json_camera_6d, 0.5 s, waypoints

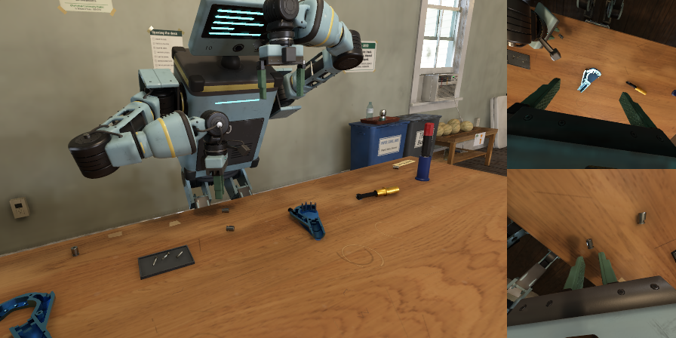R -101 71 860, 4 96 29, -5 30 -95, 26. L 79 -208 789, 5 96 29, 88 -18 44, 110. Base. Camera 1143, -5 -95 -29
{"right": {"position": [-0.101, 0.071, 0.860], "rotation": [0.998, -0.027, -0.055, -0.045, 0.295, -0.954], "gripper": 0.026}, "left": {"position": [0.079, -0.208, 0.789], "rotation": [-0.473, -0.236, 0.849, 0.880, -0.178, 0.441], "gripper": 0.110}, "base": [0.000, 0.000, 0.000]}

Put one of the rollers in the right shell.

{"right": {"position": [-0.096, 0.077, 0.865], "rotation": [0.998, -0.032, -0.057, -0.045, 0.295, -0.954], "gripper": 0.026}, "left": {"position": [0.079, -0.208, 0.789], "rotation": [-0.473, -0.236, 0.849, 0.880, -0.177, 0.441], "gripper": 0.110}, "base": [0.000, 0.000, 0.000]}
